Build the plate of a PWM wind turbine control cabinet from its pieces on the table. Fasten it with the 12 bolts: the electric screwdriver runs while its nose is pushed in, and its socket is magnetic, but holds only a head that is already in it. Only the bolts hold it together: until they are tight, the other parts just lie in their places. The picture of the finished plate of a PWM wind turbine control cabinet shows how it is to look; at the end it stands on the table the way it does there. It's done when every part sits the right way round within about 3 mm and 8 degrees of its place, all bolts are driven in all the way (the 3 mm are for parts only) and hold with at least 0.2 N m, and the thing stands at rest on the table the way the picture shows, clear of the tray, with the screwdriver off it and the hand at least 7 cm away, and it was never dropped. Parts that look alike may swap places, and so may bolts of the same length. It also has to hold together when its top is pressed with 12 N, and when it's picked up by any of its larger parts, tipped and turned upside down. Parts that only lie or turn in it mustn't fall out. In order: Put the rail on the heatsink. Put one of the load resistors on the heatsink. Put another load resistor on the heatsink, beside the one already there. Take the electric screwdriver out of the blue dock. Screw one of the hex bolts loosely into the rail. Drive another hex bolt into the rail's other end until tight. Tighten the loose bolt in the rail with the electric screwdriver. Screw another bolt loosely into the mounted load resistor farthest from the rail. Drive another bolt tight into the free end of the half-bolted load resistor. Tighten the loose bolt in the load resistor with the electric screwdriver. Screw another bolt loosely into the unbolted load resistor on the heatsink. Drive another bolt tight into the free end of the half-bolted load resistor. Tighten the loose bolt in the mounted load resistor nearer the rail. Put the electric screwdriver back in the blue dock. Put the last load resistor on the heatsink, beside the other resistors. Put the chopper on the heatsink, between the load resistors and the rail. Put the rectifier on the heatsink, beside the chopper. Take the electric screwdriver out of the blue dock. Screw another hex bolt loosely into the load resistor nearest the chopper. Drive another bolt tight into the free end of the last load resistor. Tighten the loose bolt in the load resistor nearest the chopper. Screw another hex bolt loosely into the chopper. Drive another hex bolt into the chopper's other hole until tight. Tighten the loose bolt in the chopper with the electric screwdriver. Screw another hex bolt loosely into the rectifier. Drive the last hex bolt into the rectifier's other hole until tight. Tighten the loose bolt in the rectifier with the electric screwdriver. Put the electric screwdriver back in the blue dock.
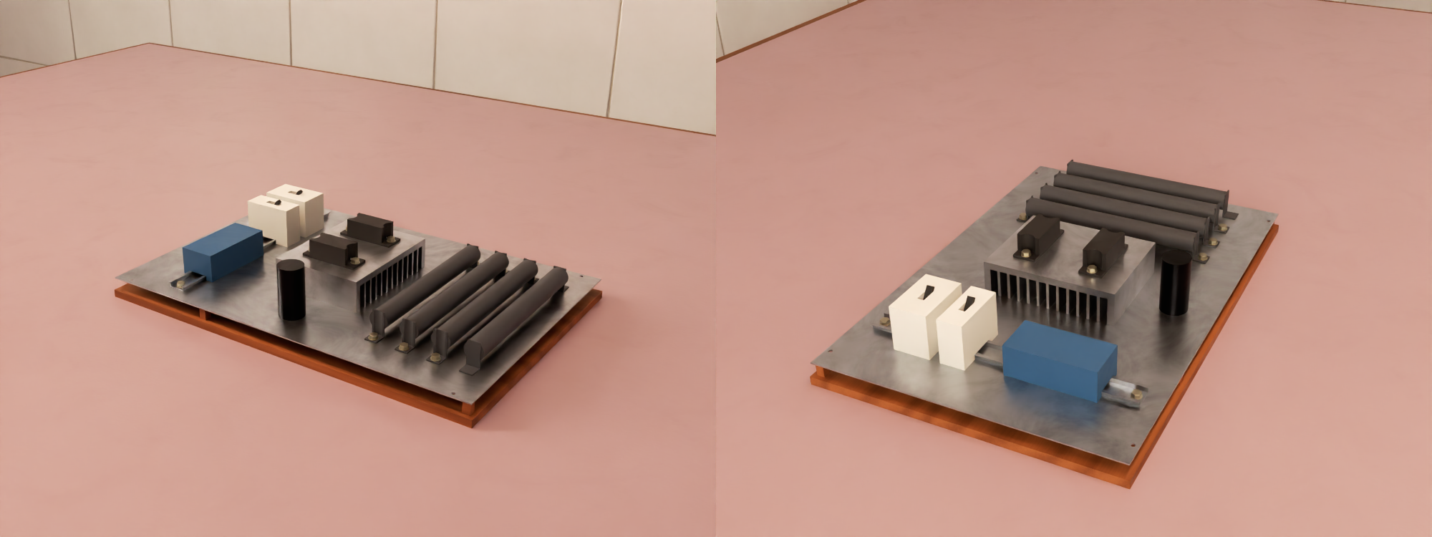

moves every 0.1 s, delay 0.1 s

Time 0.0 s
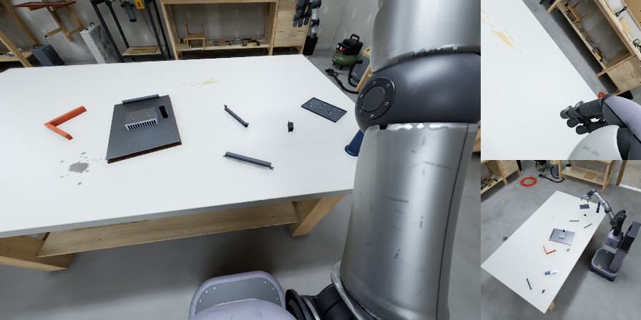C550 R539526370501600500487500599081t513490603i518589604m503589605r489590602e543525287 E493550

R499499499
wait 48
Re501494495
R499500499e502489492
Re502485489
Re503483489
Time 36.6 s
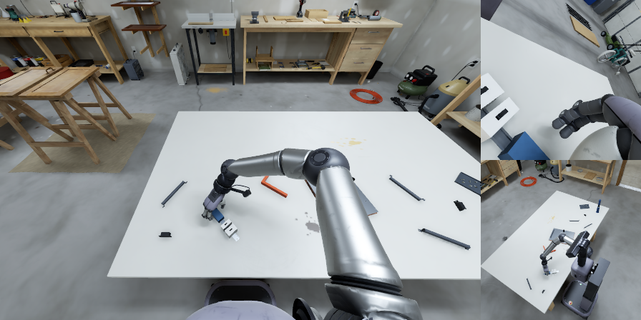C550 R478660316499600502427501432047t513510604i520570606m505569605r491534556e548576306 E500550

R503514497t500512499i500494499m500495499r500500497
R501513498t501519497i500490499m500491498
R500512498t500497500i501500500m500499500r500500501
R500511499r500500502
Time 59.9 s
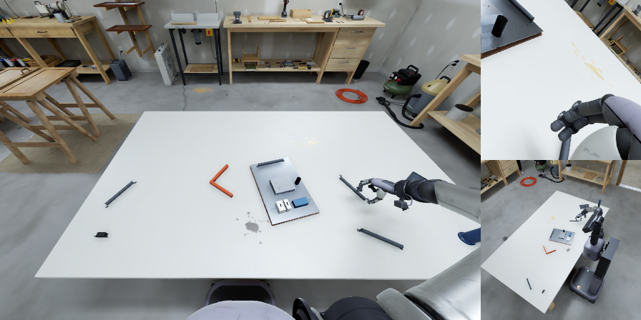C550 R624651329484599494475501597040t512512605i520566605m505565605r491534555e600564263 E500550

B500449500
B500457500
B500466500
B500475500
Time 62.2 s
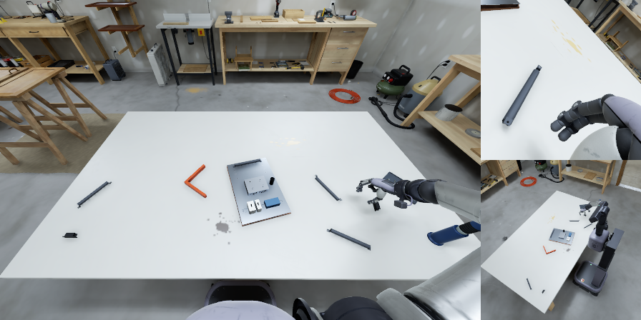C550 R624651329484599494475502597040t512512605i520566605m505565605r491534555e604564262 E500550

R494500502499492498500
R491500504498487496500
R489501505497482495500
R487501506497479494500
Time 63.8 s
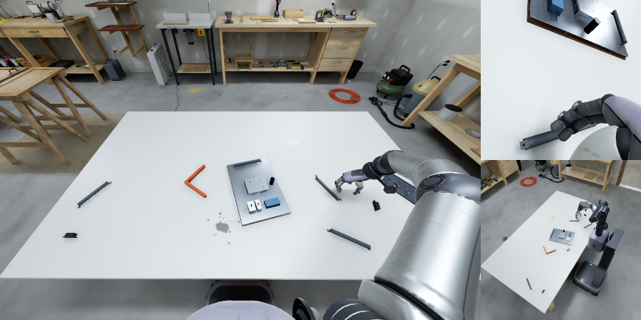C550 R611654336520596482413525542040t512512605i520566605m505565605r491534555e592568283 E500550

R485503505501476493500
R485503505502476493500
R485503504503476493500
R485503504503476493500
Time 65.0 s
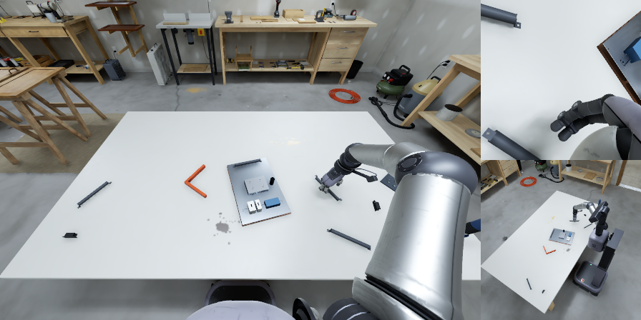C550 R599657342543589516416546471040t512512605i520566605m505565605r491534555e582562290 E500550

R491501502502485496500
R494500501501490497500
hold
hold
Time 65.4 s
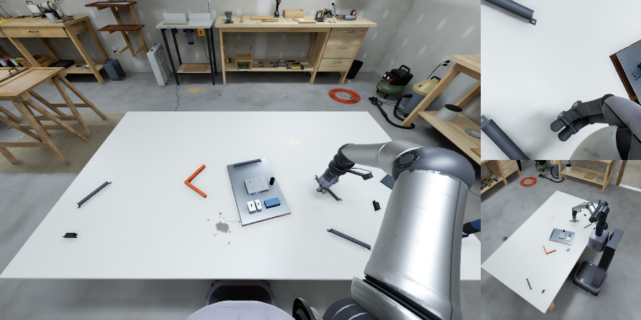C550 R596658343543587525424550459040t512512605i520566605m505565605r491534555e580560291 E500550

hold
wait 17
Rt501504499i499497501m500498499
Rt502514493i497492502m499487492
Rt504523478i495481501m499476479
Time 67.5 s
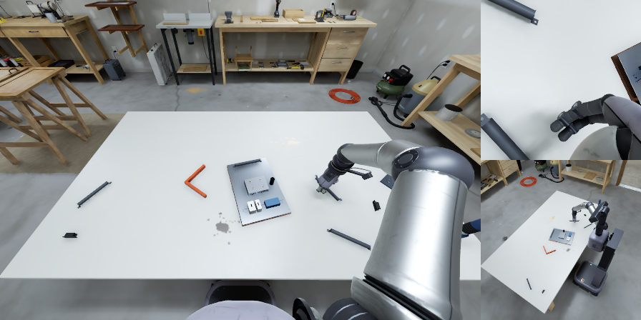C550 R596658343543587525424550458037t513514604i519564606m505564605r491534555e580560291 E500550

Rt504520470i496478499m500474464
Rt503511470i498484498m499485469
Ri499492498
Rt501500492i500496499m501499492
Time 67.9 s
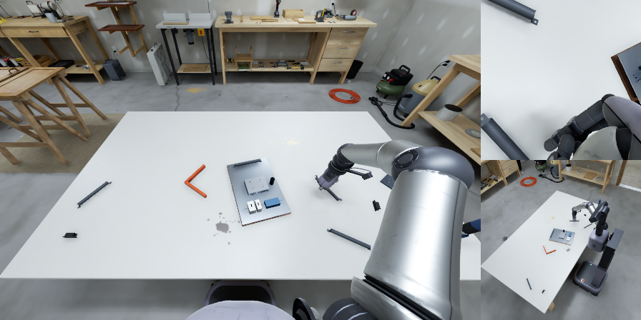C550 R596658343543587525424550458000t517537573i515543606m504537569r491534555e580560291 E500550

Rt501500497m501499495
hold
Rt500500499
hold
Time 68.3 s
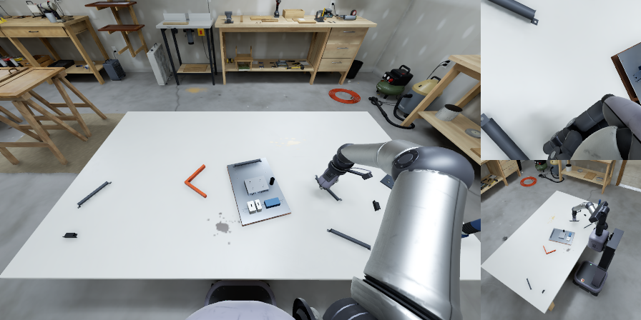C550 R596658343543587525424550458000t518537568i515540605m505536562r491534555e580560291 E500550

R500499498
R502500497
R507502495
R511504492
R514506491
R516506490
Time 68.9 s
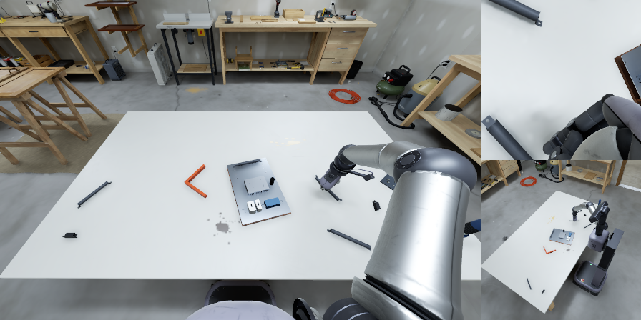C550 R598658342543587525424550458000t518537568i515540605m505536562r491534555e581561290 E500550

R516506490
R516507489
R516507489
R517507489
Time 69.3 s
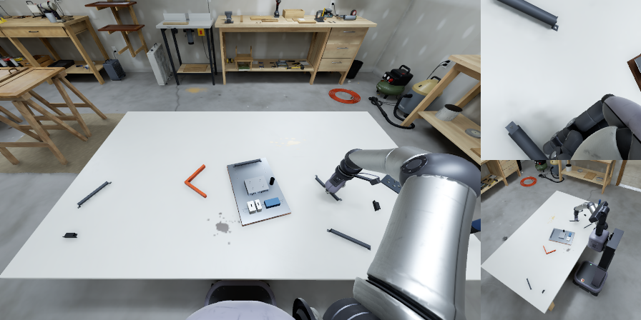C550 R603661339543587525424550458000t518537568i515540605m505536562r491534555e584562289 E500550

R517507489
R517506489
R515506490
R513506491500501499500
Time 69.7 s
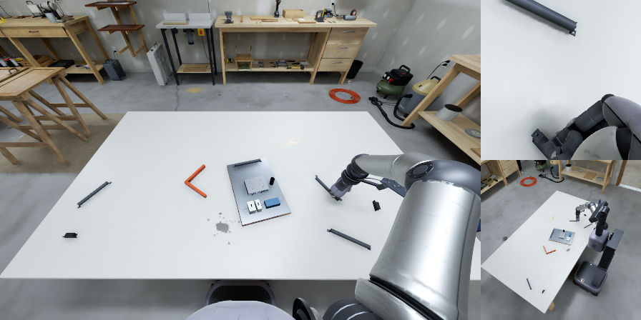C550 R609663336543587525424550458000t518537568i515540605m505536562r491534555e587564287 E500550

R508506493
R504506496
R500505497
R498504498
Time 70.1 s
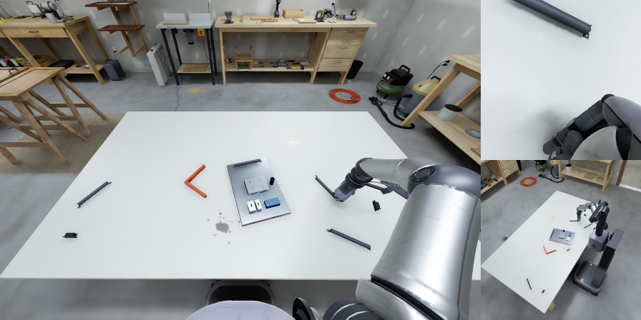C550 R612665334544586525424550459000t518537568i515540605m505536562r491534555e588566286 E500550

R496502498
R495500497
R494499497
R494498497
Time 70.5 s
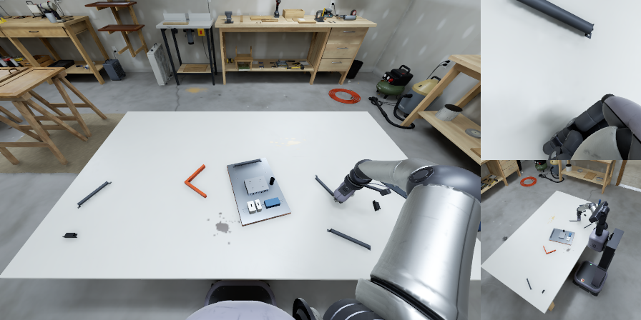C550 R612667333544586525424551459000t518537568i515540605m505536562r491534555e588566286 E500550

R493499497
R493499497i499501500
R493500497
R493500497
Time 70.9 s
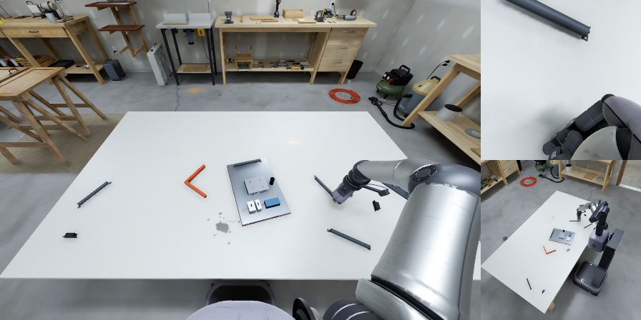C550 R610667332544586525424551459000t518537568i515540604m505536562r491534555e588565286 E500550

R494501497
R494501497i500501501
R494502496
R494502496
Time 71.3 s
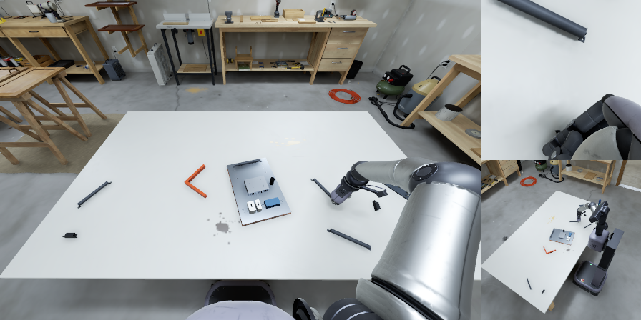C550 R608667331544586525424551459000t518537567i515539604m505536562r491534555e588564286 E500550

R494503497
R494503497
R494503497
R494503497
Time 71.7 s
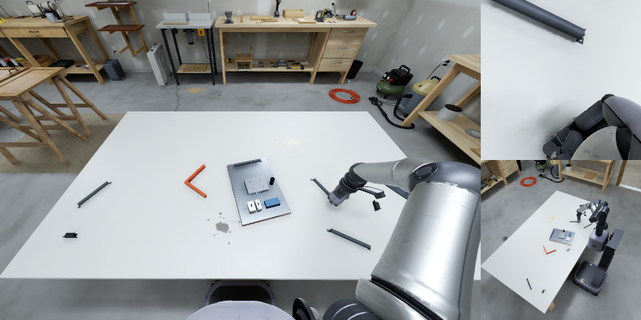C550 R607668331544586525424551459000t518537567i515540604m505536562r491534555e587564286 E500550

R495502497
R495502497
R494501496i500499500
R493501496
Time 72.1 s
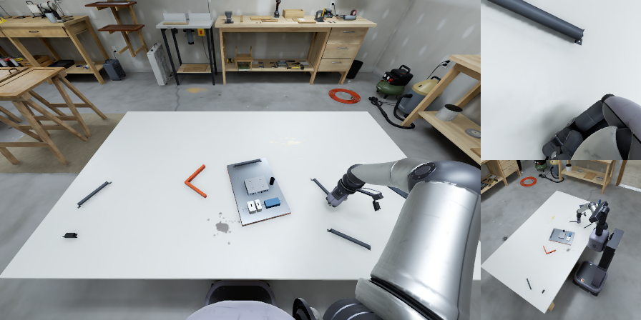C550 R605669330544586525424551459000t518537567i515538604m505536562r491534555e587564286 E500550

R493500496i499502501
R493500496i499505502
R493499496
R493499496i499505502
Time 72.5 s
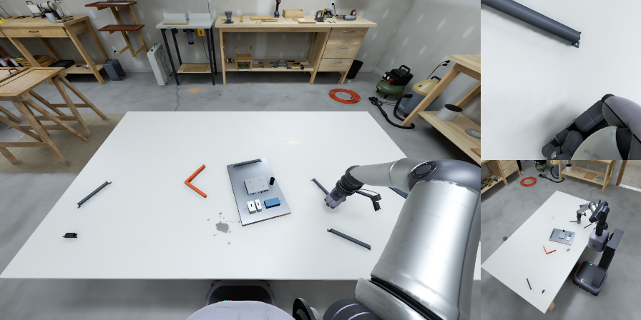C550 R603670329544586525424551459000t518537567i515537604m505536562r491534555e587563286 E500550

R494498496
R495498495
R497496494
R499493494i500501500e499492498
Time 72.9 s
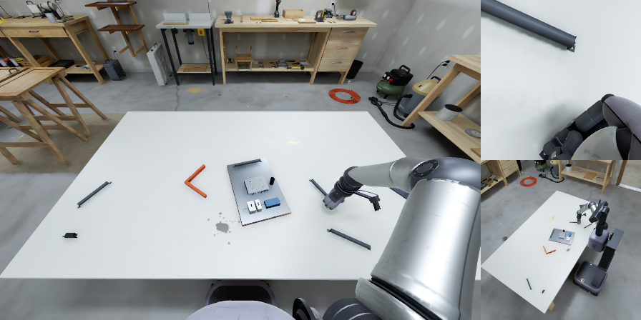C550 R601670328544586525424551459000t518537567i514541605m505536562r491534555e586562286 E500550

R500488495i500499500
R501483496
R501484497i500501500
R502487497
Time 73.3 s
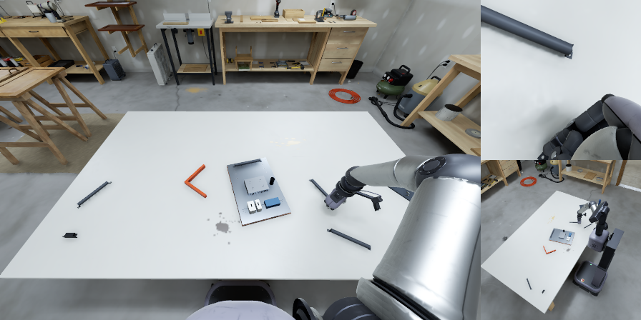C550 R601666326544586525424551459000t518537567i515540604m505536562r491534555e586558285 E500550

R501492498
R500493499
R500489499
R499482499
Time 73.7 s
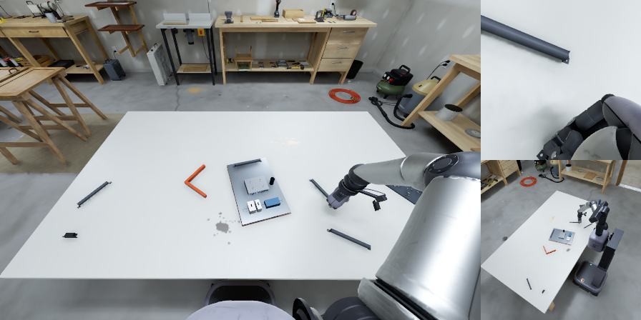C550 R602663326544586525424551459000t518537567i515540604m505536562r491534555e586556284 E500550

R499477499
R499475499
R500481499
R500488500
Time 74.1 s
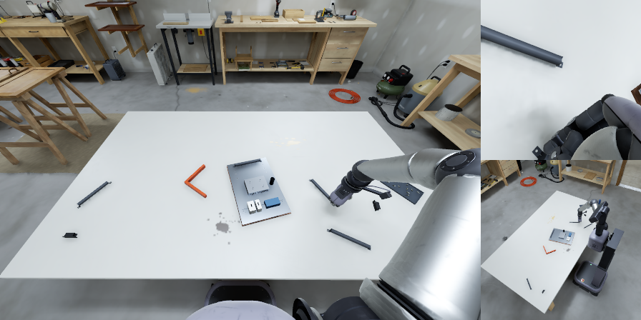C550 R602657325544586525424551459000t518537567i515541604m505536562r491534555e586551282 E500550

hold
hold
hold
hold
hold
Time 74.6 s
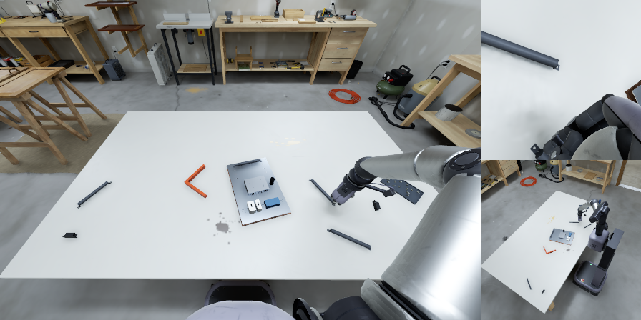C550 R602655326544586525424551459000t518537567i515541604m505536562r491534555e586550281 E500550

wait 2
B500497500
B500487500
B500472500
B500458500
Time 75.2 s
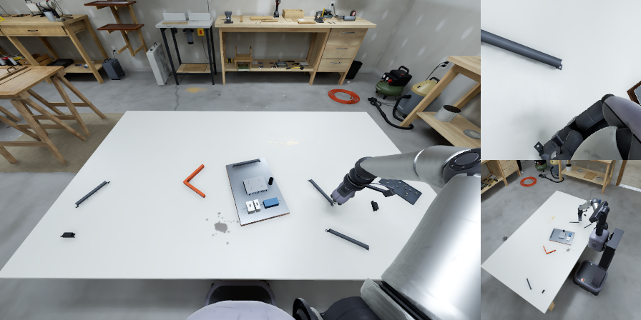C550 R603654325545586525424551459000t518537567i515541604m505536562r491534555e587550281 E500550

B499448499
B499443499
B500444500
B500450500
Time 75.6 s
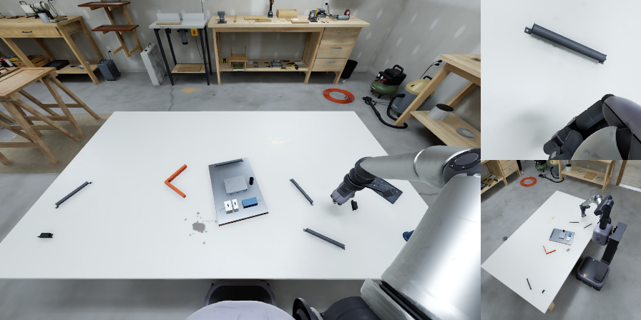C550 R602655326544586525424550459000t518537567i515541604m505536562r491534555e583550281 E500550

B500461500
B500474500
hold
hold
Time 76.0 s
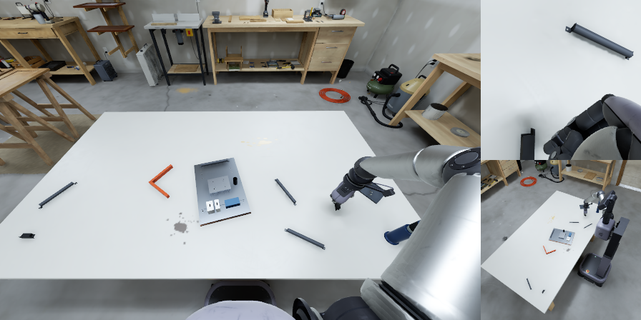C550 R601655326544586525424550459000t518537567i515541604m505536562r491534555e584549281 E500550

hold
hold
hold
hold
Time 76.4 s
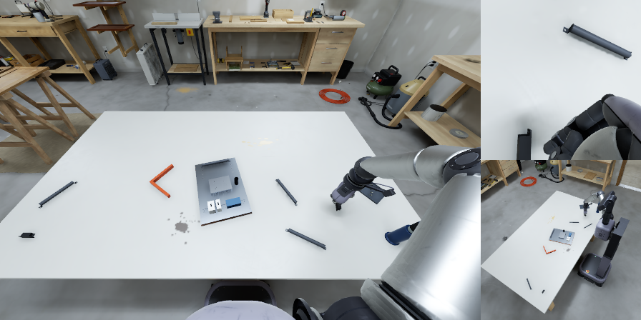C550 R602654326544586525424551459000t518537567i515541604m505536562r491534555e586550281 E500550

hold
hold
hold
hold
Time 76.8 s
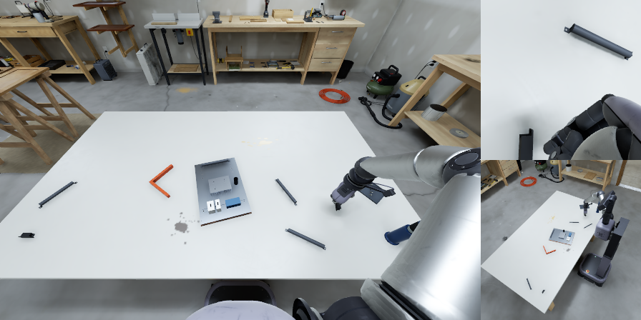C550 R602655326544586525424551459000t518537567i515541604m505536562r491534555e586550281 E500550

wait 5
R498499500
R496499501500500501500
R488499505499500502500
R479500510497500505500
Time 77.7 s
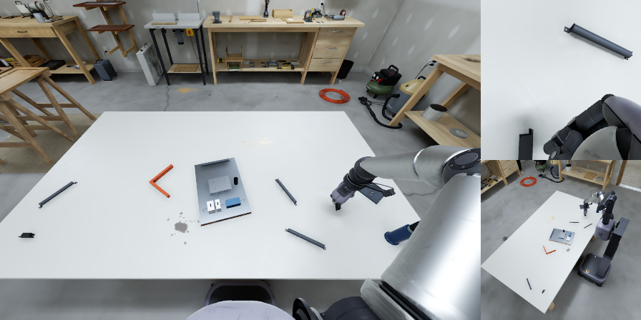C550 R602655326544586525424550459000t518537567i515541604m505536562r491534555e586550281 E500550

R465500518496500508500
R454500524494500511500
R446500527493500513500
R442501529492500514500
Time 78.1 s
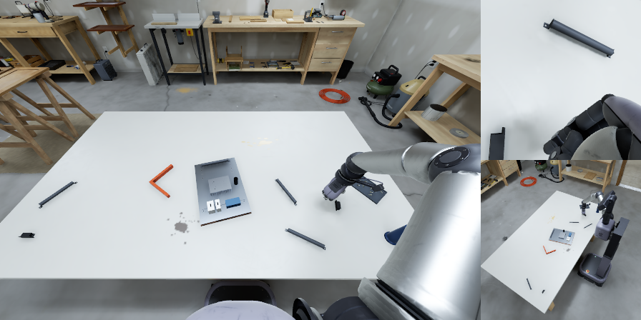C550 R593655330538590521421543457000t518537567i515541604m505536562r491534555e584552285 E500550

R439501530493500515500
R438501531493500515500
R438500530493500515500
R440500529493500514500
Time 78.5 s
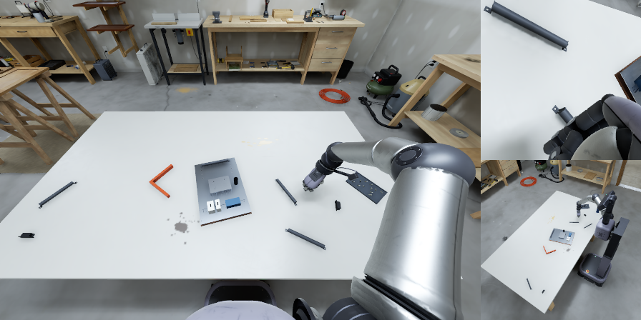C550 R574656340523596513415527454000t518537567i515541604m505536562r491534555e578560292 E500550

R447499525494500513500
R456499519495500511500
R469498513
R481499507498500504500
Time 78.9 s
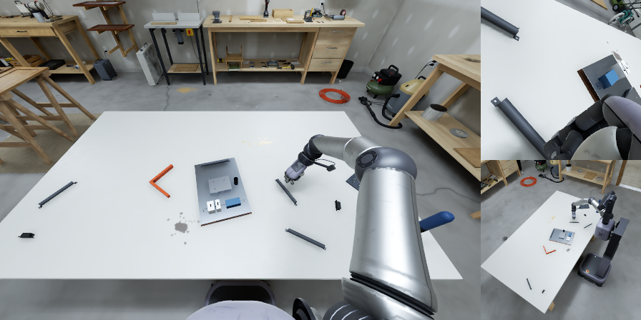C550 R557656348509599506412511453000t518537567i515541604m505536562r491534555e570569299 E500550

R491499503
hold
hold
hold
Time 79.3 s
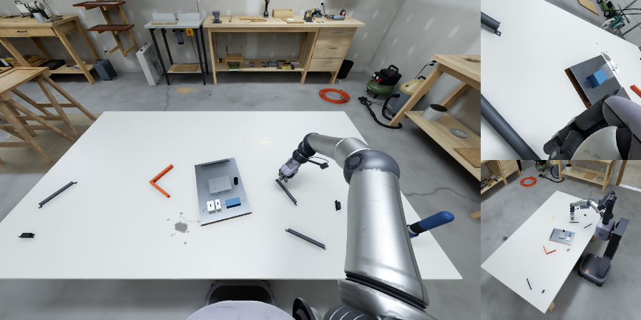C550 R552656350506600504412507453000t518537567i515541604m505536562r491534555e567572300 E500550

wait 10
Ri500499500
Rt500500509i499508502
Rt498490528i498525504
Rt496468536i498536502
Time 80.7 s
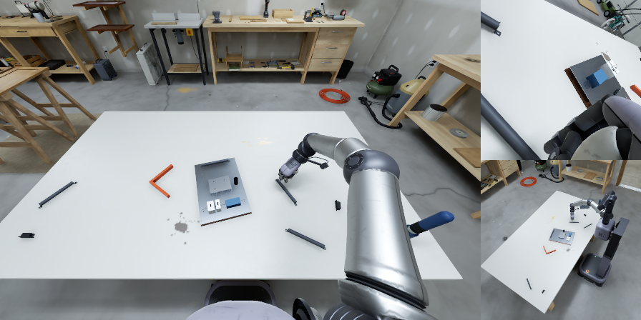C550 R552656350506600504412507453000t518537572i514544606m505536562r491534555e567572300 E500550

Rt496457527i500535499
Rt497463511i500527495
hold
Rt499490498
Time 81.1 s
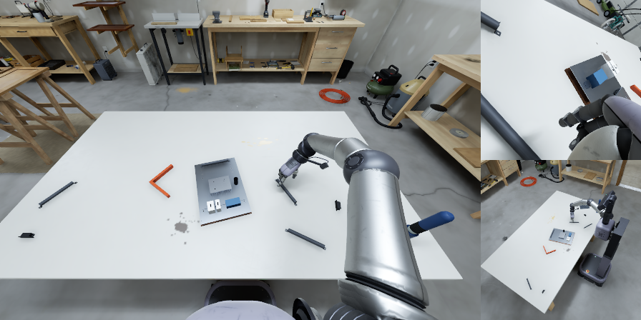C550 R552656350506600504412507453051t513497605i513583606m505536562r491534555e567572300 E500550

hold
Rt500502500i500498500
R499500499t500515501i500489500
R500501498t500516501i500489500
R501506494t500513500
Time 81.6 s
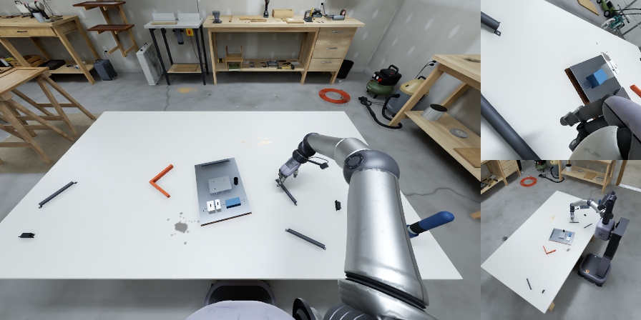C550 R552656350506600504412507453051t513495604i513581606m505536562r491534555e567572300 E500550

R502511490t500511500i500492499
R502515488t500513500i500489500
R502518487t500512500i500488500
R502517490t500510500i500488500
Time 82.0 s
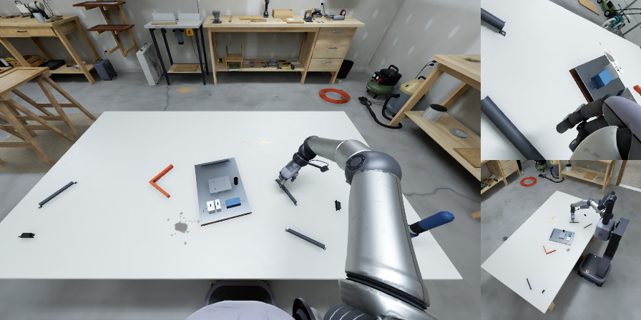C550 R553659348506600504412507453028t513512605i513568605m505536562r491534555e568573300 E500550

R501516493t500500499i500497500
R500514496t500504499i500494499m500500498r500500498
R500513497t500505499i500494499m500500497
R499511498r500500497
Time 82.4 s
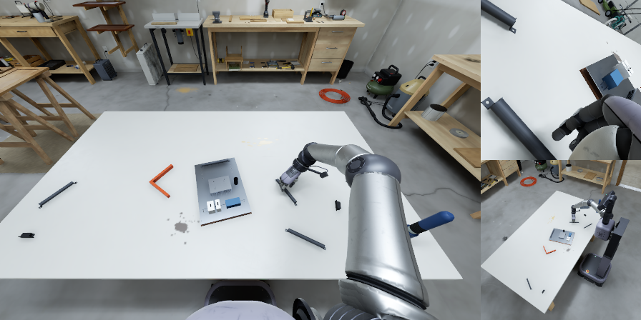C550 R554665346506600504412507453016t513519604i513559605m505536562r491534555e569575300 E500550

R499509499m500500497
R499507499t500503500i500497500m500500497r500500498
Rt500498501i500503501m500500502r500500502
R499502499m500501503r500500504
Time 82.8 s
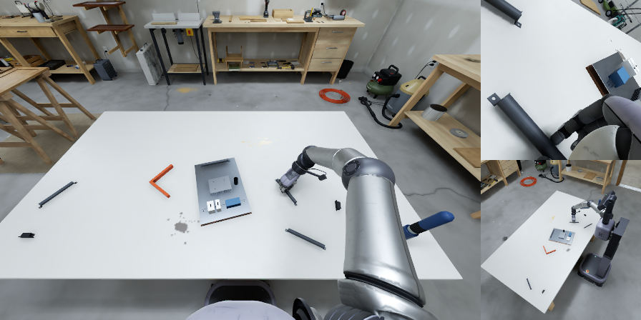C550 R554668345506600504412507453008t513525604i513553605m506536558r491534552e569578300 E500550

hold
Rm500500502
Rt500503500i500497500m500500502
Rt500506500i500495500
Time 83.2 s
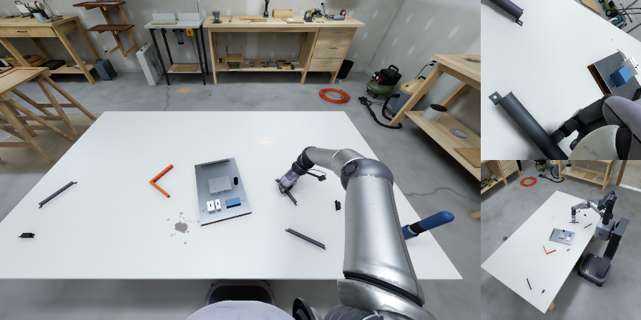C550 R554669345506600504412507453012t513522605i513556605m506537561r491534556e569578300 E500550

R500499499i500495500
Rt500505500i501494500
Ri501494500
Rt500501499i500498499
